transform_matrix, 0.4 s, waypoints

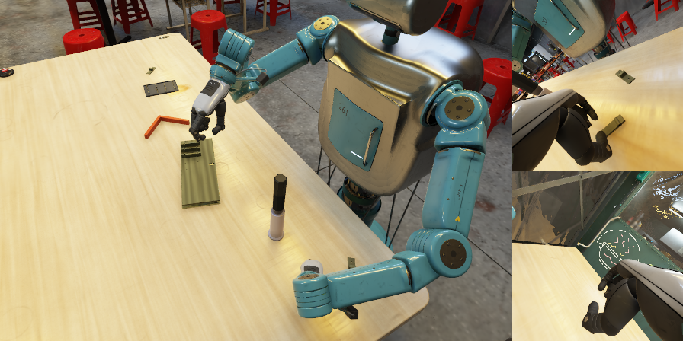R 569 -61 312, 18 13 -98, 91 36 21, 15, tips 17 26 106, 17 68 107, 6 44 74. L 472 277 23, 0 0 -100, 61 79 0, 14, tips 17 -27 107, 17 -68 108, 7 -44 74. Base. Camera 784 542 833, -35 -61 -71, -87 50 1
right matrix: -0.381 0.908 0.175 0.569 0.923 0.363 0.129 -0.061 0.054 0.211 -0.976 0.312; gripper: 0.015; thumb: 0.017 0.026 0.106; index: 0.017 0.068 0.107; middle: 0.006 0.044 0.074
left matrix: -0.791 0.612 -0.004 0.472 0.612 0.791 -0.001 0.277 0.002 -0.003 -1.000 0.023; gripper: 0.014; thumb: 0.017 -0.027 0.107; index: 0.017 -0.068 0.108; middle: 0.007 -0.044 0.074
base: 0.000 0.000 0.000

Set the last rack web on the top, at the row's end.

right matrix: -0.382 0.908 0.175 0.568 0.923 0.363 0.130 -0.061 0.054 0.211 -0.976 0.312; index: 0.017 0.068 0.108
left matrix: -0.791 0.612 0.000 0.468 0.612 0.791 0.002 0.281 0.001 0.002 -1.000 -0.004; middle: 0.006 -0.044 0.074
